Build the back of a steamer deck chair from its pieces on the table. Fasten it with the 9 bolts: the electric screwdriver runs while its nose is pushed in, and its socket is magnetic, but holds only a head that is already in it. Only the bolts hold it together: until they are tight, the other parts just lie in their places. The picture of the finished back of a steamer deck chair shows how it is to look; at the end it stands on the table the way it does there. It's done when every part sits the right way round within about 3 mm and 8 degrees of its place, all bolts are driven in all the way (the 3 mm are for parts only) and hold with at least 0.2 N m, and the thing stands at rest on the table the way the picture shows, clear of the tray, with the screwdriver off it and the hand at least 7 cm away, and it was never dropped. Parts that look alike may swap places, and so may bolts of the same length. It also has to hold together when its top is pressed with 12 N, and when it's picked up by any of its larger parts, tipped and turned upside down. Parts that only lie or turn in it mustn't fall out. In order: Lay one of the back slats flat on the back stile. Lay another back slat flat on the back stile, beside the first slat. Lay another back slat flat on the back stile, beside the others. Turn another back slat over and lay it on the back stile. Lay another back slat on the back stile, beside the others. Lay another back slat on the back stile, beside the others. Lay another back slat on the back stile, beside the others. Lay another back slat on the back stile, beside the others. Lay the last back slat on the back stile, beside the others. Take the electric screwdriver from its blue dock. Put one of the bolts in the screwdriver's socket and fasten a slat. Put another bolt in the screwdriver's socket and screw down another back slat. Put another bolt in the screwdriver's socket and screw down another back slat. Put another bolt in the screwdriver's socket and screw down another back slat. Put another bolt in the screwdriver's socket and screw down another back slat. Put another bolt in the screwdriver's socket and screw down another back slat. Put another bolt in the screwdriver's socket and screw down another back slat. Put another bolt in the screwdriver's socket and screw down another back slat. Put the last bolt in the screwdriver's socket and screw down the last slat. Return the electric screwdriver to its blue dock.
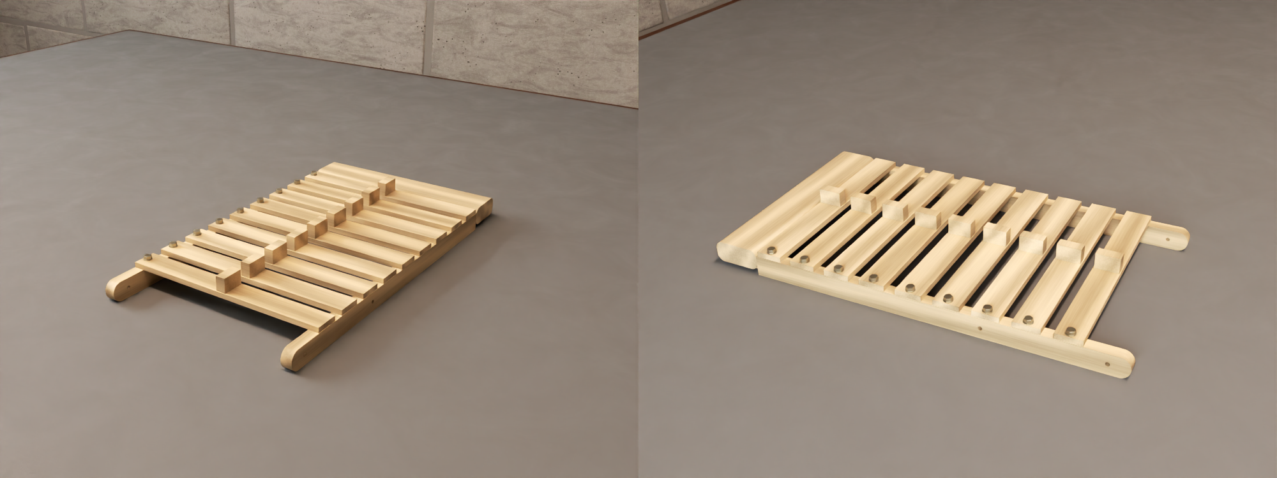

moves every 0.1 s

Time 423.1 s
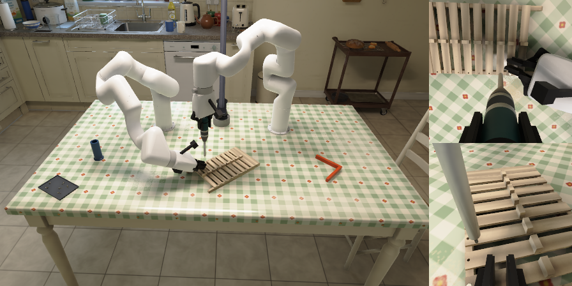C534 R485708519578550536542500409011e393611567 L488660526501600500423500437034e572582591

R500503500 L495511509
L495510506
R500503500500500500500 L498510502
L499508500
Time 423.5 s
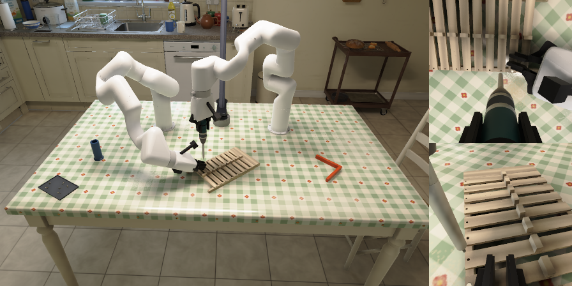C534 R485708519579550537542500409011e393611567 L486665529501600500423501437034e571583591

L500505500
hold
L500500500
hold
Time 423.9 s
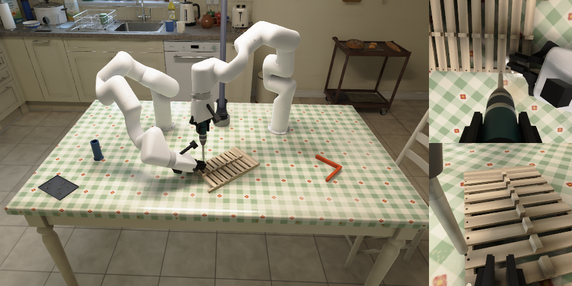C534 R485708519579550537542500409011e393612567 L486667529501600500423501437034e571583591

hold
hold
Re489510500
hold
hold
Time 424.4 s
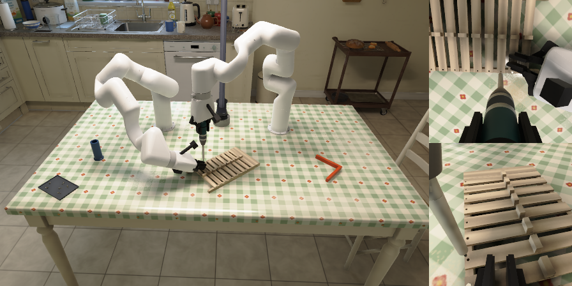C534 R485708519579550537542500409011e391614567 L486667529501600500423501437034e571583591

hold
hold
hold
hold
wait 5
